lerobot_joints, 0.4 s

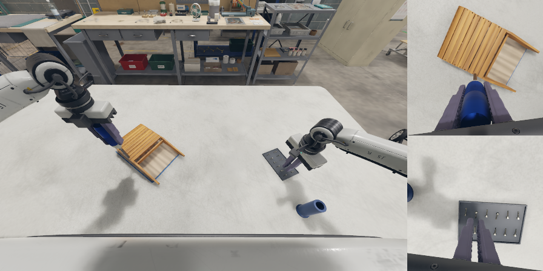R joints 51 66 -73 102 -112 75 -70, 410 -377 36, 1 -5 -100, 95 30 0, 9. L joints 64 62 -59 107 -100 100 40, 437 332 199, 1 0 -100, -1 -100 0, 37. Torso joints 403. Base. Head 0 52. Camera 145 0 605, 62 0 -79, 0 -100 0
{"right_j1.pos": 50.5, "right_j2.pos": 66.4, "right_j3.pos": -73.0, "right_j4.pos": 102.1, "right_j5.pos": -112.2, "right_j6.pos": 75.5, "right_j7.pos": -70.5, "right_grip.pos": 7, "left_j1.pos": 64.2, "left_j2.pos": 62.4, "left_j3.pos": -59.4, "left_j4.pos": 106.8, "left_j5.pos": -99.5, "left_j6.pos": 100.2, "left_j7.pos": 39.9, "left_grip.pos": 29, "t1.pos": 402.8, "forward.pos": 0.0, "left.pos": 0.0, "turn_left.pos": 0.0, "pan.pos": 0.1, "tilt.pos": 52.0}

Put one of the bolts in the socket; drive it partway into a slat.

{"right_j1.pos": 50.6, "right_j2.pos": 66.4, "right_j3.pos": -73.0, "right_j4.pos": 102.0, "right_j5.pos": -112.2, "right_j6.pos": 75.5, "right_j7.pos": -70.5, "right_grip.pos": 8, "left_j1.pos": 63.7, "left_j2.pos": 62.3, "left_j3.pos": -59.7, "left_j4.pos": 106.6, "left_j5.pos": -100.0, "left_j6.pos": 99.6, "left_j7.pos": 39.8, "left_grip.pos": 0, "t1.pos": 402.7, "forward.pos": -0.1, "left.pos": 0.0, "turn_left.pos": 0.0, "pan.pos": 0.2, "tilt.pos": 52.1}
